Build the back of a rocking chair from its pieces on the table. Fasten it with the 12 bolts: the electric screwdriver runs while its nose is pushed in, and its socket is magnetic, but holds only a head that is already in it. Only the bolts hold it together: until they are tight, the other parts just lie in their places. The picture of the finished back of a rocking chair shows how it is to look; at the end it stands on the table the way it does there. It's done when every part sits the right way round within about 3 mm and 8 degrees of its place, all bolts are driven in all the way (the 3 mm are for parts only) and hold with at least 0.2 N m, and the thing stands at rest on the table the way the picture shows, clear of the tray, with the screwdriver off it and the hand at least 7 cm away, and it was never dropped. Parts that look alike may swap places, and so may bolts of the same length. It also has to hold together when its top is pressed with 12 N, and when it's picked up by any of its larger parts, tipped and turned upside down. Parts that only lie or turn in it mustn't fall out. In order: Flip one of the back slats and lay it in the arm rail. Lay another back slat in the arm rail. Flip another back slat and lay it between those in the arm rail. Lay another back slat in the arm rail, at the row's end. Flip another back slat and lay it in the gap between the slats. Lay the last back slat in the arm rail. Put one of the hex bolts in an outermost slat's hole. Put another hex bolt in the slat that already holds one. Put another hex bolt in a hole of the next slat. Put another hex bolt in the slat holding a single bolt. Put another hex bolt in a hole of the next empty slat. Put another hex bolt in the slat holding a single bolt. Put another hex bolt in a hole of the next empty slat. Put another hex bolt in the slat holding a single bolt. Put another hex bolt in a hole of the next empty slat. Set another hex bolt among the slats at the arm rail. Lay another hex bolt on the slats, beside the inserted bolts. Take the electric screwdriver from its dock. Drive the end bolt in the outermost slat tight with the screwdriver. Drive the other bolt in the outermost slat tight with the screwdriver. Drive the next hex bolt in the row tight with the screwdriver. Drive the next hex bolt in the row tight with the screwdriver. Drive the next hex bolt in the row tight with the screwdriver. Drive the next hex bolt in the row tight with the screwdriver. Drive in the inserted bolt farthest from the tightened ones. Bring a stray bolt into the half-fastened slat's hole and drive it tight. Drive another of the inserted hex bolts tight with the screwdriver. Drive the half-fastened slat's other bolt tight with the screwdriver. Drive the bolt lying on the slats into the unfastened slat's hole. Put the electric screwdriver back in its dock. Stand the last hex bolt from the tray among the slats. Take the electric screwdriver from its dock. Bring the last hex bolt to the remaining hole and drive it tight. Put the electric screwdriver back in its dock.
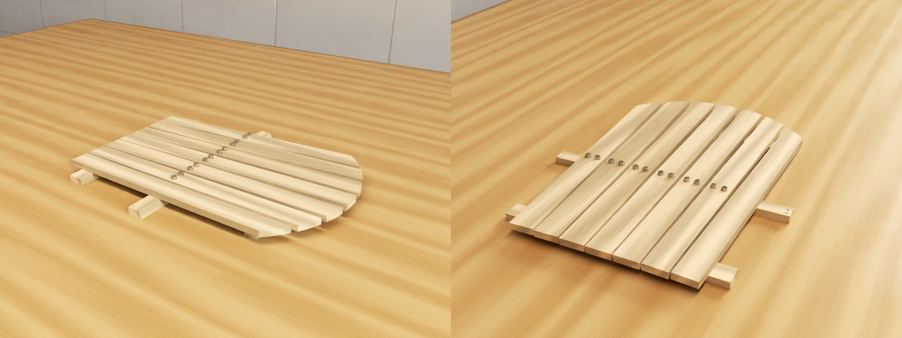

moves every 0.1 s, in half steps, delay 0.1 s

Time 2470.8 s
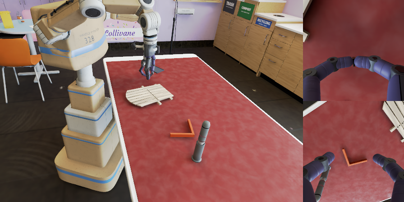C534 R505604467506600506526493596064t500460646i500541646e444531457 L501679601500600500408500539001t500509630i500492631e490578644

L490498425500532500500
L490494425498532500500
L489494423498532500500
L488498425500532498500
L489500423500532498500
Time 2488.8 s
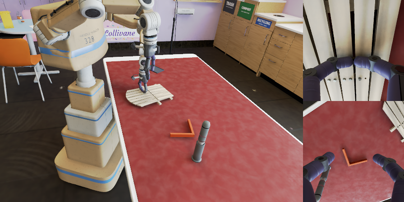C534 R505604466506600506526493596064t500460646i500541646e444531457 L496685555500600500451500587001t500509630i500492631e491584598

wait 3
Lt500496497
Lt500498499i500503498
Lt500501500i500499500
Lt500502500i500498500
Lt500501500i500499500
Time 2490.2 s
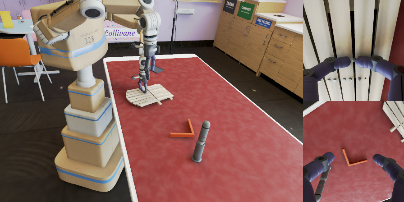C534 R505604466506600506526493596064t500460646i500541646e444531457 L496685555500600500451500587009t500513630i500487631e491584598

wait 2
L500494502
L500490502
L498484501
L498474501
L498468501e505476497
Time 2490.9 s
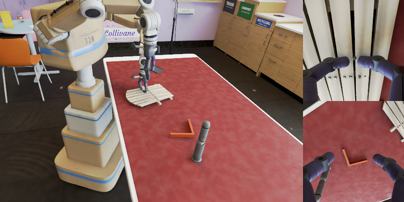C534 R505604466506600506526493596064t500460646i500541646e444531457 L496684555500600500451500587011t500514630i500486631e492583598

L498464501
L496470501
hold
hold
hold
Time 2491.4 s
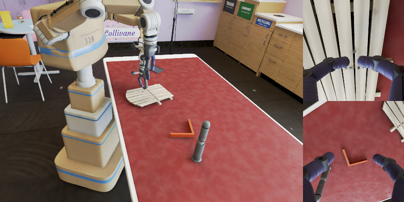C534 R505604466506600506526493596064t500460646i500541646e444531457 L496677555501600500451501587011t500514630i500486631e493577599

hold
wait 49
L500490502
L501476504500502498500
L503456511501504496500
L506436524500506494500
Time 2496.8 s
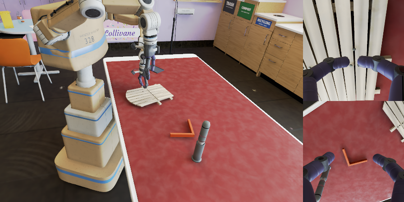C534 R505604466506600506526493596064t500460646i500541646e444531457 L497674555501600500452501588011t500514630i500486631e493576600

L512420536498510491500
L519406546497514487500
L521400555498516485500e502424565
Re504504507 L522400561498516483500
L524398562500518484500e486424573
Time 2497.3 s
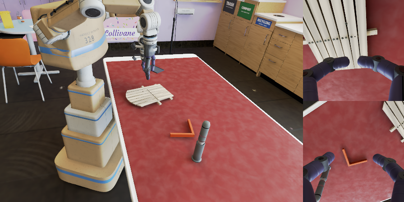C534 R505604466506600506526493596064t500460646i500541646e444530457 L502651566513599496463508592011t500514630i500486631e495561613

L524402560500518484500e475416568
L525400556501516482500
L521400555502516482500e460432568
L521396555502518482500e450428568
L519400554502518484500
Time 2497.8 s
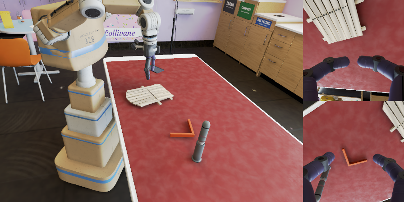C534 R505605466506600506526493596064t500460646i500541646e444531457 L509625581528596492480514597011t500514630i500486631e488540633

L518408552502516484500
L517420548502512484500e449464553
L515432539503510486500e451462539
L508450527502508490500
L504470517
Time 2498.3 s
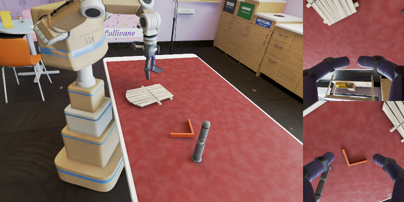C534 R505604467506600506526493596064t500460646i500541646e444531457 L514604594540591489494514599011t500514630i500486631e474528650

hold
hold
hold
hold
L496496499
hold
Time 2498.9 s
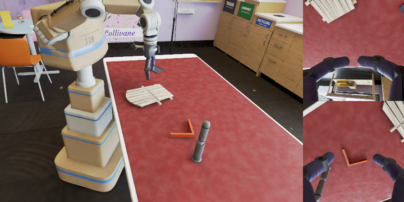C534 R505604467506600506526493596064t500460646i500541646e444531457 L514602595541591489495514599011t500514630i500486631e471527653

hold
B503494504
B509481512
B516468521
B521458528
B525451533
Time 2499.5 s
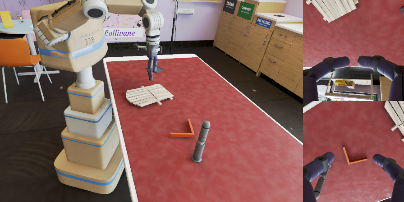C534 R508604465506600505523493597064t500460646i500541646e449531451 L514602594541591490493514599011t500514630i500486631e470527646

B526449534
B526449534
B521458528
B516467521
B510480512
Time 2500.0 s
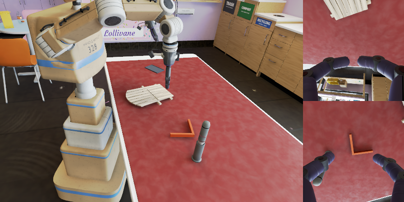C534 R526605448505600507511493599064t500460646i500541646e467531430 L516602576542591496480514597011t500514630i500486631e464527627

B505490506
B504487509
B507474517
B511460525
B514451530
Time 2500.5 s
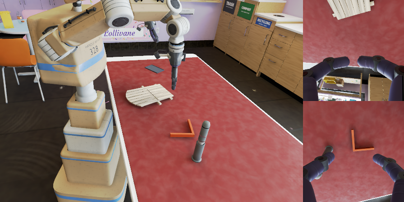C534 R531604445505600506506494600064t500460646i500541646e474531422 L515602573542590497476515596011t500514630i500486631e462527619

B516445534
B516446534
B515451532
B512459526
B508472517
